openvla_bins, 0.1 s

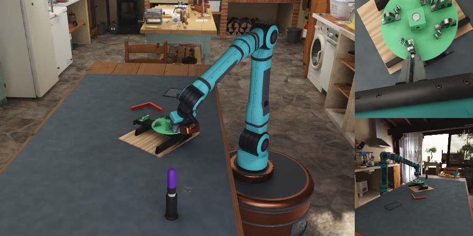R -7 50 1626, -29 59 75, 83 -23 50, 6. Base. Camera 846, 1 -90 -43

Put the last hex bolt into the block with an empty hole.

128 129 128 128 128 128 0 128 128 128
